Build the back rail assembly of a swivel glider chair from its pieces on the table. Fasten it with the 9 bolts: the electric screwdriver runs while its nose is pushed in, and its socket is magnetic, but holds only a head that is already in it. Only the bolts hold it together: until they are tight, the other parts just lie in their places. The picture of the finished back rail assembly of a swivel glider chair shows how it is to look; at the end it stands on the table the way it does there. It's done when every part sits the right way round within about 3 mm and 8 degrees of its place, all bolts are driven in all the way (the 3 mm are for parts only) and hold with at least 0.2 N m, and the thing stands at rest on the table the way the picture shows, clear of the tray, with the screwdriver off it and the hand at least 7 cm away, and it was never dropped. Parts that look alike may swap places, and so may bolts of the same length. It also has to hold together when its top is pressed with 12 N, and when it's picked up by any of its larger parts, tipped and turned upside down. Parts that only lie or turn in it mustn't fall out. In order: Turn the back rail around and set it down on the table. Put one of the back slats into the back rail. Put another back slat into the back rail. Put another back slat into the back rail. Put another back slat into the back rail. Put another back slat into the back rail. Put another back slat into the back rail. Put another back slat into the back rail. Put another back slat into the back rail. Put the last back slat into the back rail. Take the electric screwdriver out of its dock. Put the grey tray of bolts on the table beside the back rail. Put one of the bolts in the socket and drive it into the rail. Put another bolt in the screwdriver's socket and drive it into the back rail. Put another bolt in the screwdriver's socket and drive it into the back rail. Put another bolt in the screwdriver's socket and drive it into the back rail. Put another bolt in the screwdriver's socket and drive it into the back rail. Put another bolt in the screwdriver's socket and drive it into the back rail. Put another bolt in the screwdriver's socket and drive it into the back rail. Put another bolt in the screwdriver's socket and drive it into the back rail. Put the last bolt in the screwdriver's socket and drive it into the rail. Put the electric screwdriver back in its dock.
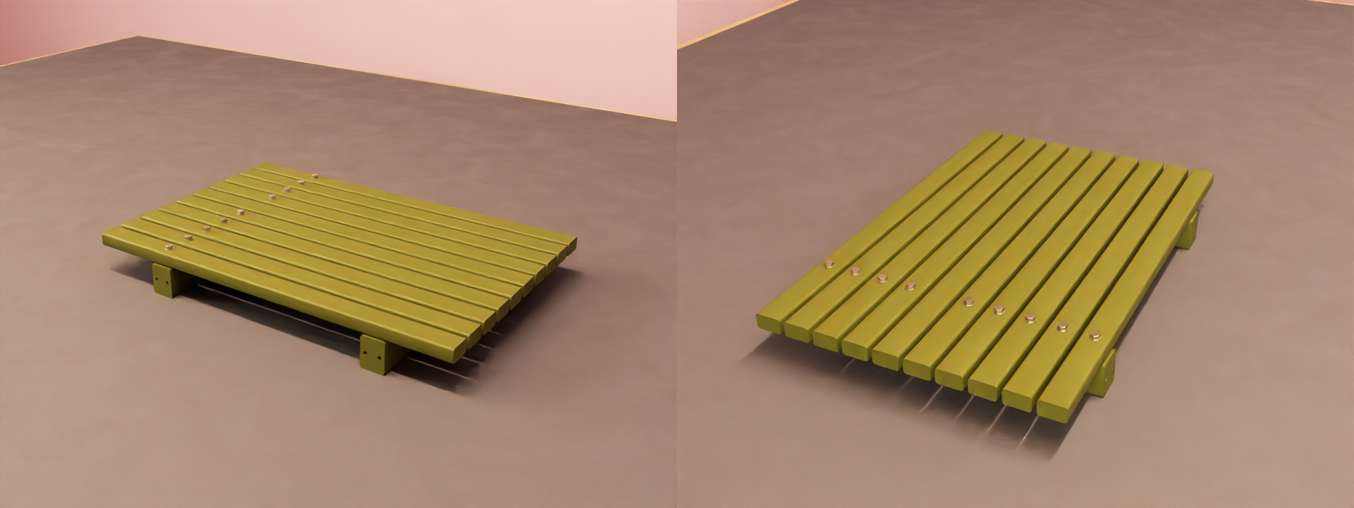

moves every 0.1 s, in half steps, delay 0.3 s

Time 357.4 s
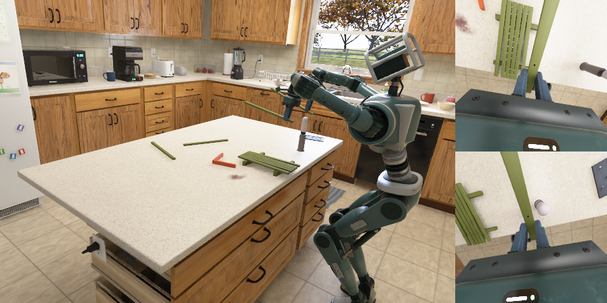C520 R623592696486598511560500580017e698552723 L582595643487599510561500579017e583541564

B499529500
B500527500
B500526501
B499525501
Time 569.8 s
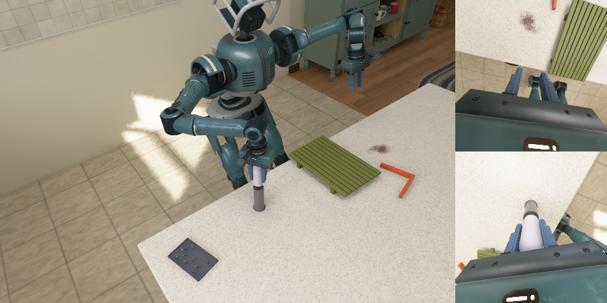C540 R506720466500600500409500542033e437671495 L614694564510599486418500443036e627651644

R502422501e510466501
R502418501
R500422500
R500428500e512456505
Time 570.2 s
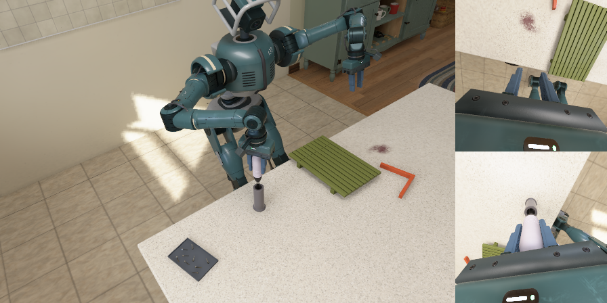C540 R506707466500600500409500542033e438667495 L614694564510599486418501443036e627651644

R500444500
R502464501e503472505
R500484500
hold
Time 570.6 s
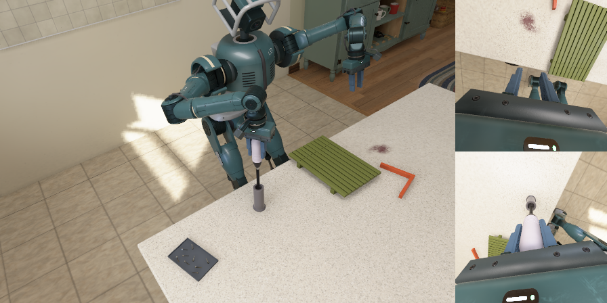C540 R506690466500600500409500542033e441658495 L614694564510599486418501443036e627651644

hold
hold
hold
hold
